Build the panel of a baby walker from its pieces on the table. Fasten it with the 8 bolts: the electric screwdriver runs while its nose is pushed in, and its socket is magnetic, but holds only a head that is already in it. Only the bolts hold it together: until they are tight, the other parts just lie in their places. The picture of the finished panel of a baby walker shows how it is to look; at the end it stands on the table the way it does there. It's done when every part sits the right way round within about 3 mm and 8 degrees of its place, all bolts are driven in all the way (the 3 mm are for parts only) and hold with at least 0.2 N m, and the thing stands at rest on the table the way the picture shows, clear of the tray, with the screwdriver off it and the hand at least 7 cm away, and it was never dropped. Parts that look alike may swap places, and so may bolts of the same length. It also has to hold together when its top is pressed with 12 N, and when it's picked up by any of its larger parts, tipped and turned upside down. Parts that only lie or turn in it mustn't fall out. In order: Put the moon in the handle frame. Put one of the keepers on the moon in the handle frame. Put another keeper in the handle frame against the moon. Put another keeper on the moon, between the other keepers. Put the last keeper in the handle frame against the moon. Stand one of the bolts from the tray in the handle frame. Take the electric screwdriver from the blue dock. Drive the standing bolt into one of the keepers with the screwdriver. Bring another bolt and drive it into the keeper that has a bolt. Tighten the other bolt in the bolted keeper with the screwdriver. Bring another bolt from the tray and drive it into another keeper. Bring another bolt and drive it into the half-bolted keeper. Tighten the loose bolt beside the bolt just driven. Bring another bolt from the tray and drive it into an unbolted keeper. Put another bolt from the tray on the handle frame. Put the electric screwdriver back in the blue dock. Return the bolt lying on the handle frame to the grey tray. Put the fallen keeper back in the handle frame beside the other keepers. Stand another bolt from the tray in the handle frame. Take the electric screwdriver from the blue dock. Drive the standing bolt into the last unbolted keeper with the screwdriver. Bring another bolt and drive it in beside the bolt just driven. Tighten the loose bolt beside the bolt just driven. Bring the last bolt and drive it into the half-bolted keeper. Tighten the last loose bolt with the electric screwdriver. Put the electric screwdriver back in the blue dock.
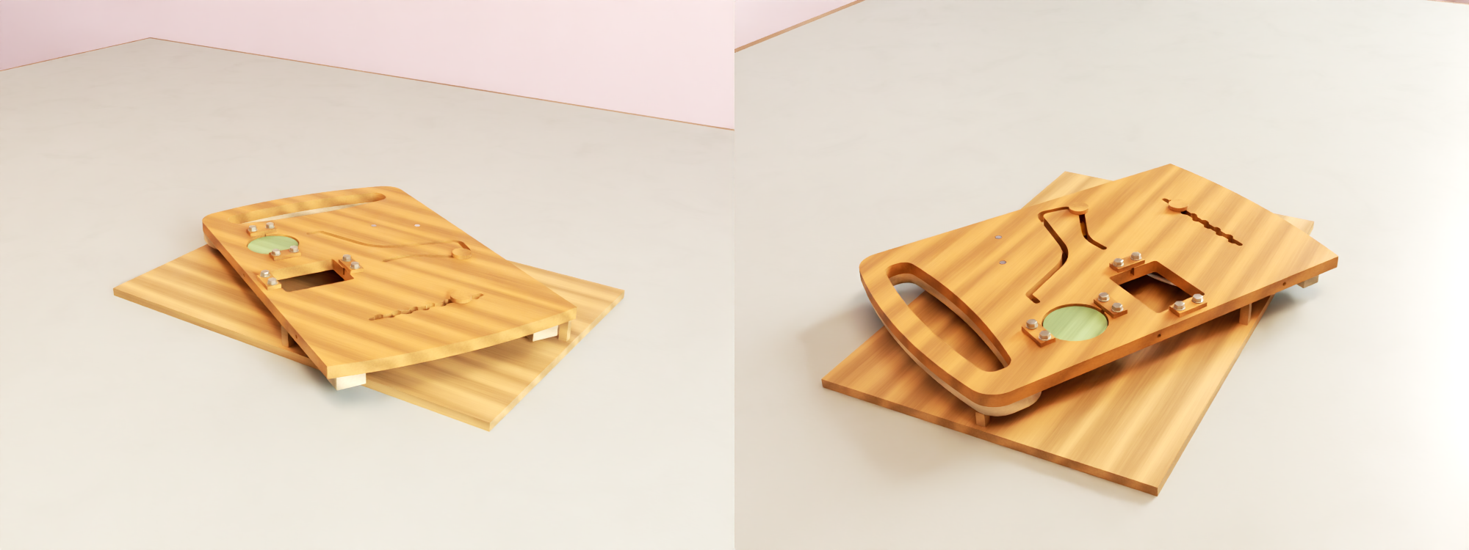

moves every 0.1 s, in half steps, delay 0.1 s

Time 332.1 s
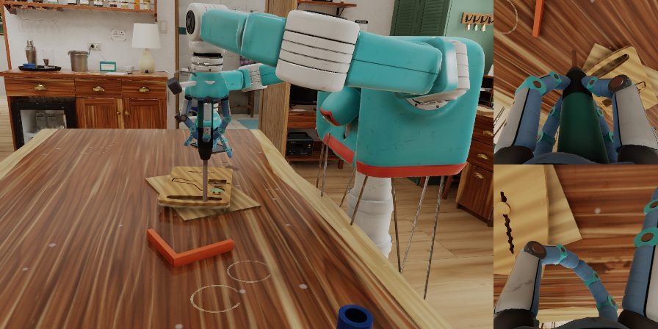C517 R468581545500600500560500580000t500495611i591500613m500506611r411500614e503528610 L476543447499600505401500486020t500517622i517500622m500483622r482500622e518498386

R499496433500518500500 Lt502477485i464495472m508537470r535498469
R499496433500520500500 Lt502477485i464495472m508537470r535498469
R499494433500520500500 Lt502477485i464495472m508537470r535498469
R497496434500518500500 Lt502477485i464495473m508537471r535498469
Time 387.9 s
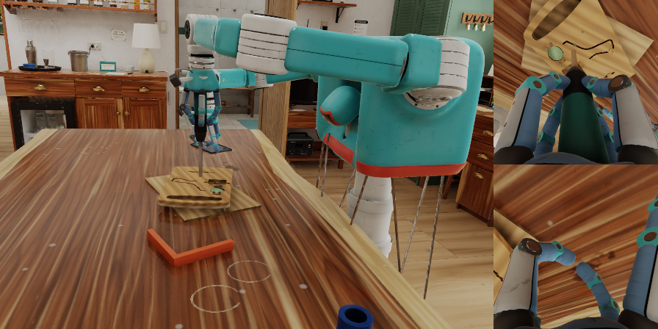C517 R465580565501600499588500547007t500490611i594500610m500510611r405500610e510526621 L469545493500600505401500486020t500517622i517500622m500484622r482500622e503497426

R498498597 Lt502476485i465493474m508537471r535497471
R498498597 Lt502476484i465493473m508537470r535497470
R498498595498500501500 Lt502476485i465493473m508537470r535497470
R498498597 Lt502477485i465493474m508537471r535497471
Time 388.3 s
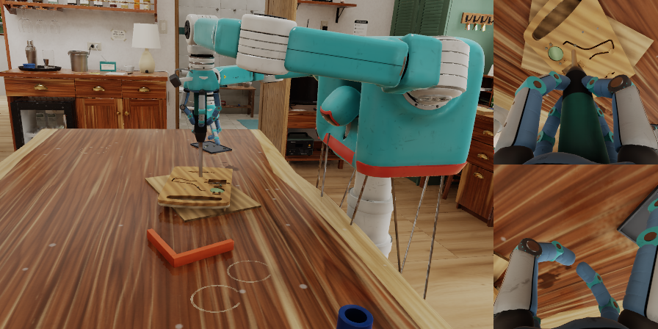C517 R464581586502600499588499547007t500490611i594500610m500510611r405500610e520521632 L469545492499600505401500486020t500517622i517500622m500484622r482500622e503497426

R498504597 Lt502477485i465493474m508537471r535497471
R497516592 Lt502476484i465493473m508537470r535497470
R498526583 Lt502476485i465493473m508537470r535497470
R499528574 Lt502476485i465493474m508537471r535497471
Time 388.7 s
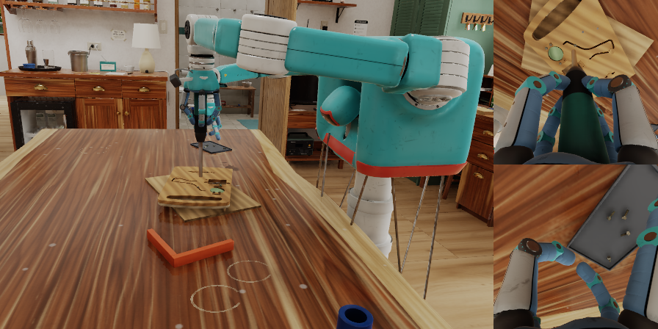C517 R463583607502600497588500547007t500490611i594500610m500510611r405500610e528517637 L469545492499600505401500486020t500517622i517500622m500484622r482500622e503497426

R502524556 Lt502476485i465493474m508537471r535497471
R502514537500502500500 Lt502476484i465493473m508537470r535497470
R501506521 Lt502476485i465493473m508537470r535497470
R503500508 Lt502477485i465493474m508537471r535497471
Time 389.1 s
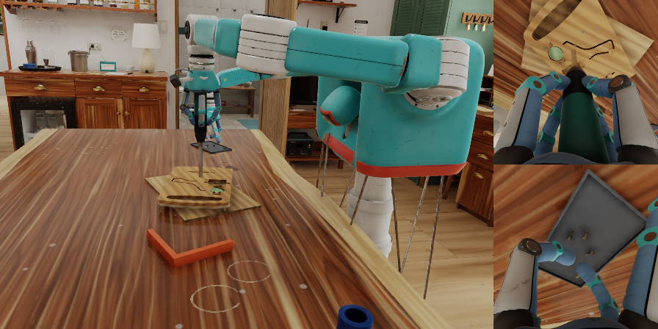C517 R463589620502600497589500546007t500490611i594500610m500510611r405500610e531518639 L469545492499600505401500486020t500517622i517500622m500484622r482500622e503497426

R503498501 Lt502477485i465493474m508537471r535497471
Lt502476485i465493473m508537470r535497470
Lt502476485i465493473m508537470r535497470
Lt502476484i465493473m508537470r535497470
Lt502476485i465493474m508537471r535497471
Lt502477485i465493474m508537471r535497471
Lt502477485i465493473m508537471r535497471
